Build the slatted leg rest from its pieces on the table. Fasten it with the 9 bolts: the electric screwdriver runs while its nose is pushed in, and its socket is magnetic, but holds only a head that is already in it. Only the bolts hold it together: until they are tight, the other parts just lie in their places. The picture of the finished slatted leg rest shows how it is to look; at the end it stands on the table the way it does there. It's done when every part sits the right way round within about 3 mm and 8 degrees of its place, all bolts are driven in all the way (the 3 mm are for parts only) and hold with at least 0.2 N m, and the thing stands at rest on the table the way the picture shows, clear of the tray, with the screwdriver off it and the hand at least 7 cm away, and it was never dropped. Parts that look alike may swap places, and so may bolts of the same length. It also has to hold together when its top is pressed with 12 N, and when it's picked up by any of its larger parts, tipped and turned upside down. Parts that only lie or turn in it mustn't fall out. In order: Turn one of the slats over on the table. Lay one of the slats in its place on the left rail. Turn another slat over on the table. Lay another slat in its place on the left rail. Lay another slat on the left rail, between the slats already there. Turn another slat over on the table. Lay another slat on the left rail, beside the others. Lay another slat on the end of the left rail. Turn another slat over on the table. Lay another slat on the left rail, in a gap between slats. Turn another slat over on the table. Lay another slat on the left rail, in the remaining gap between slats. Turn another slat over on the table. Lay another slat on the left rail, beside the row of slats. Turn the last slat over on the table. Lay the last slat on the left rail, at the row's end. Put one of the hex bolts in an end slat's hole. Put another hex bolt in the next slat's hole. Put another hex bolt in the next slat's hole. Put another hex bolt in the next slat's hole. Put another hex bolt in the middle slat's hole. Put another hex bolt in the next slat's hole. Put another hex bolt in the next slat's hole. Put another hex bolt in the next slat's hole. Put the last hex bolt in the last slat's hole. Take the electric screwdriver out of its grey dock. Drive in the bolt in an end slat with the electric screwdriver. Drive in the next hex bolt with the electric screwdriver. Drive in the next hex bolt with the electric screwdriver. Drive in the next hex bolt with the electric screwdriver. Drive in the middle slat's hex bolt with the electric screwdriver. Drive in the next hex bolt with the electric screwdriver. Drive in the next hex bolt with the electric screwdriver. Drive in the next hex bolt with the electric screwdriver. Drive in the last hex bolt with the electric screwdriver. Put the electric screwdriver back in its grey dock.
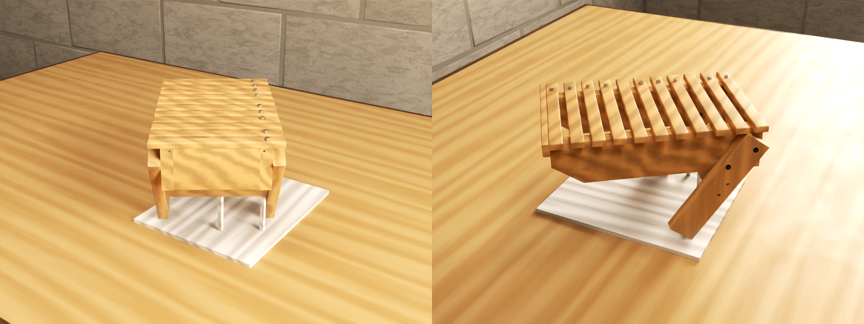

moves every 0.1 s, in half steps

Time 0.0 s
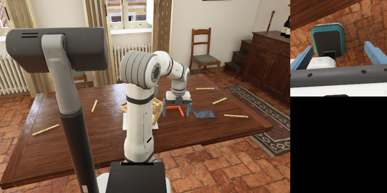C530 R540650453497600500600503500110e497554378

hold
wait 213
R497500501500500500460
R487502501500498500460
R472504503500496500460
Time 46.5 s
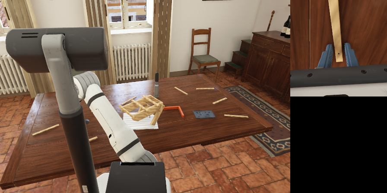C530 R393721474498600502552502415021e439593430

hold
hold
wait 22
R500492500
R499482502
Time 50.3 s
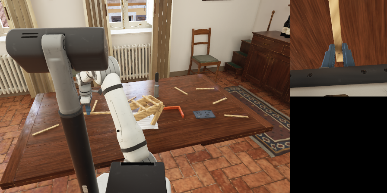C530 R416675497497600502507503400015e463575426

R570470550502536501500
R573482545502536501500
R575492543502536501500
R572494547499538502500
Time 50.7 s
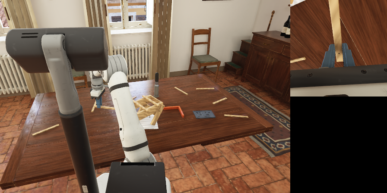C530 R431670507497600504480503402015e470574429

R572496547499538502500
R576498544502536501500
R580496542503536499500
R581490540502536501500
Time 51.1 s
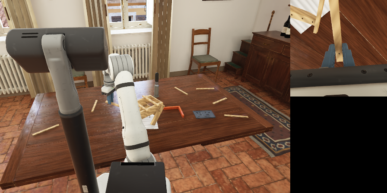C530 R448669516497600505454503411015e477575433

R582488539502536501500
R585484536502536501500
R582484532500536500500
R576488530500534500500
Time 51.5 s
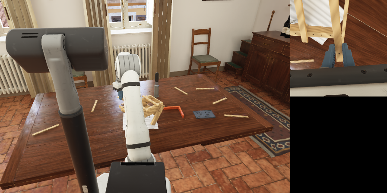C530 R465666524497600506432502427015e484575436

R559508523501526498500
R537530513503516499500
R517536507
R506526502500502500500
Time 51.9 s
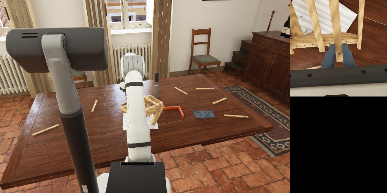C530 R474671528498600507423503437015e487577439

R501514498
hold
R500500500
hold
hold
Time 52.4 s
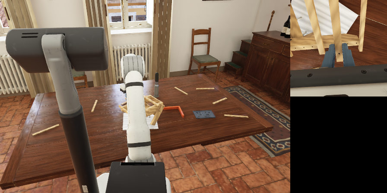C530 R474673528498600507422503437015e487578439

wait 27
R500502500
R500508500
R500514500
R501518498
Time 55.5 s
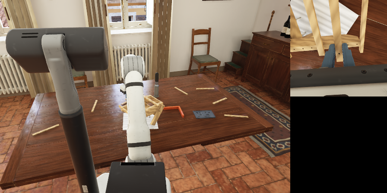C530 R474675528498600507422503437015e487578440

R501520498
R503520499
R502518501
R500512500
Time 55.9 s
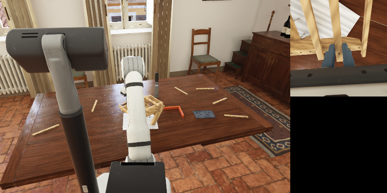C530 R475679528498600507422503437015e487579441

hold
R498502499
R500504500
R500504500
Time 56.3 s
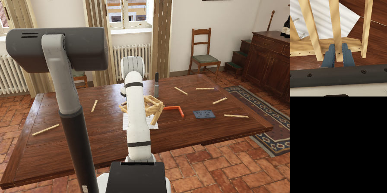C530 R475680528498600507422503437015e487580441

R499502502
hold
R500500500
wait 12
R500502500
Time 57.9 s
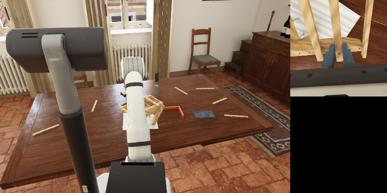C530 R474680528498600507422503437015e487580442

R498504499
R498506499
hold
R500504500
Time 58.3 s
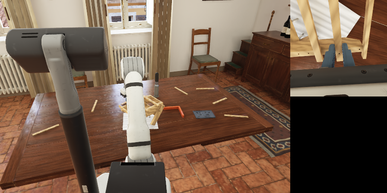C530 R474681528498600507423503437015e487580442

R500504500
R500504500
hold
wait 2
R500502500500500500514
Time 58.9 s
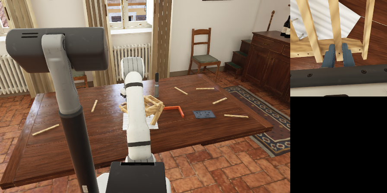C530 R474681528498600507422503437015e487580442

R500502500500500500505
hold
R500500500
hold
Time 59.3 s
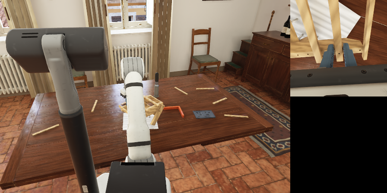C530 R474682528498600507422503437020e487580442

hold
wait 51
R500496500
R500486500
R509474497500498500530
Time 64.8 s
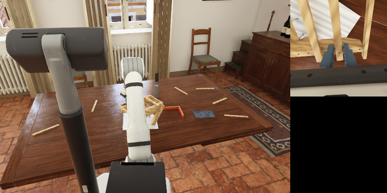C530 R474680528498600507422503437020e487580442

R533466484500492500500
R562464469500486500500
R587472460500478500500
R601482455498474499500
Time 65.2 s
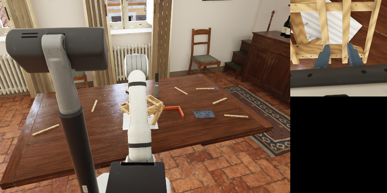C530 R486674523497600507429503429041e493574436

R605486455498474499500
R602484456498474499500
R602484456499474497500
R603486454498474496500
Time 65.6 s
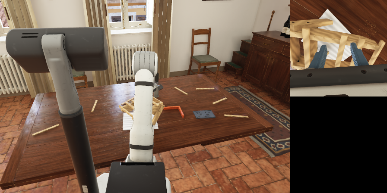C530 R508671513497600506444503417050e501569428

R603484454497474498500
R601480455498472499500
R598478455499472497500
R597480452499474497500
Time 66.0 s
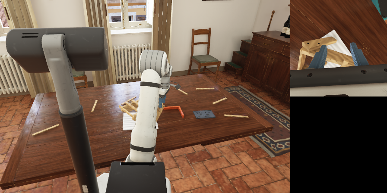C530 R529667504497600505462503407050e509566422

R599482451499474497500
R600482452499474497500
R600484452498474496500
R601484450497474498500
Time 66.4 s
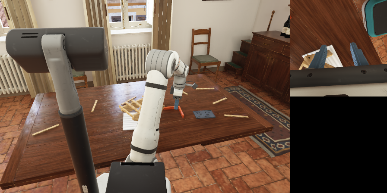C530 R551663494498600504481503402050e515565416

R602484449498474499500
R605482448499474497500
R606482454499472497500
R606482458499474497500
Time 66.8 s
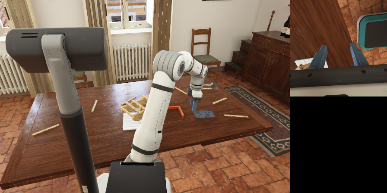C530 R573660483498600503501503400050e523565413

R600482459499474497500
R589482461499476497500
R572486469499480497500
R555492479501486498500
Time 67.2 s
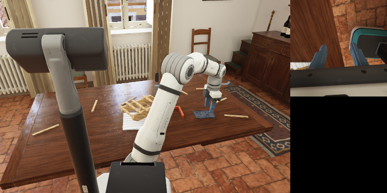C530 R592656476499600503518503402050e530567411

R536496486500490500500
R519496489498494499500
R509498494
hold
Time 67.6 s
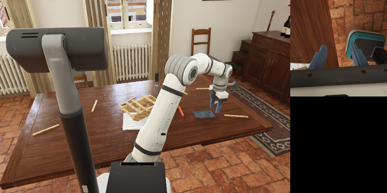C530 R597655473499600502523503403050e533568411

hold
hold
hold
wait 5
R495500504 B500500507
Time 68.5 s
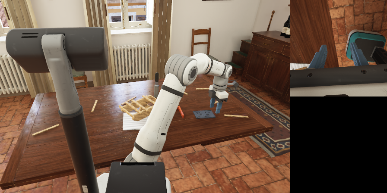C530 R597655473499600502523503403050e533568411

R487500513500496500500 B500500518
R470498526500492500500 B500500534
R455500537500488500500 B500500551
R442500543500486500500 B500501567
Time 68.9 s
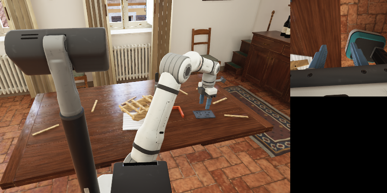C530 R582655486499600502536503407050e528568415

R436500544500486500500 B500501580
R437500537502488501500 B500501593
R440500527502488501500 B500503601
R446500519500490500500 B501504606
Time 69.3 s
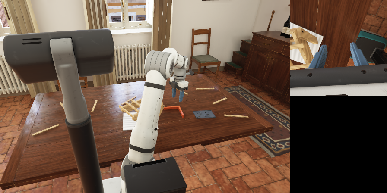C530 R543655505498600502560503420050e514567421

R458500512500492500500 B500505610
R477498502 B501506608
R489500498 B501509600
R503502495500502500500 B500509593
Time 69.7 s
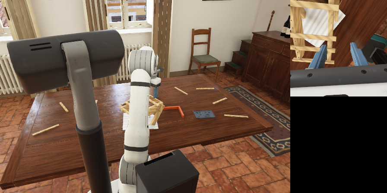C530 R506656513498600502578503438050e498567424

R526500494500504500500 B499510585
R539498492500508500500 B500513569
R545500494500510500500 B501515554
R559500494500512500500 B501515541
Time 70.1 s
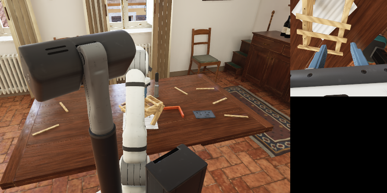C530 R494655512497600502583503445050e492567423

R565498496500514500500 B502516524
R565500496500514500500 B505517514
R558500496500512500500 B511517509
R540502498500508500500 B517517503
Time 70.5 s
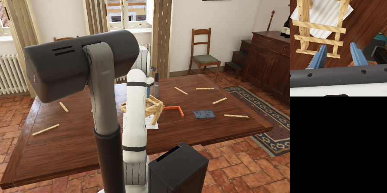C530 R498655513497600502581503441050e493567424

R532502500500506500500 B523517492
R543500500500508500500 B528516484
R543500500500508500500 B534515481
R529500500498506499500 B538515480
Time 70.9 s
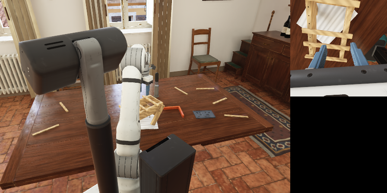C530 R497655522497600502578504438050e488567432

R515500503 B542514479
R512500501500502500500 B547513477
R509500501 B550512476
R506500502501502498500 B553511475
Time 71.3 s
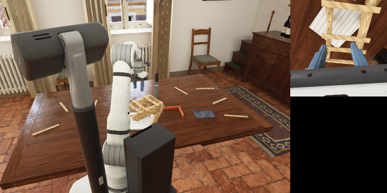C530 R488655536497600502577503437050e478567446

R509500501 B555510473
R509500501 B557509472
R511500502 B558508471
R511500502500502500500 B558507469
